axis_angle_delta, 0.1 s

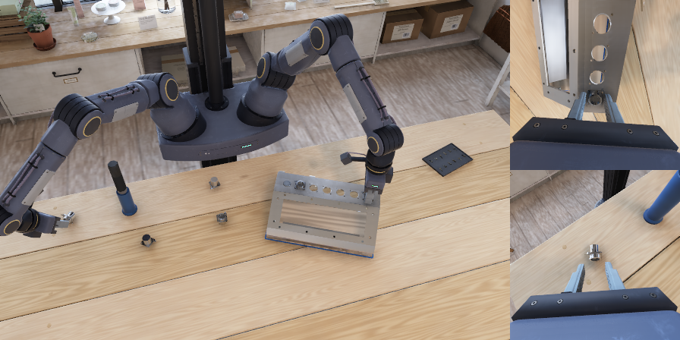R 344 -564 45, -47 30 -83, 54 84 0, 38. L 544 332 120, -2 2 -100, -89 46 2, 34. Base. Camera 1206 -183 1092, -64 17 -75, 26 96 -1

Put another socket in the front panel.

right position: 0.0 0.0 0.0
left position: 0.0 0.1 0.1; gripper: 3.9
base: 0.0 0.0 0.0
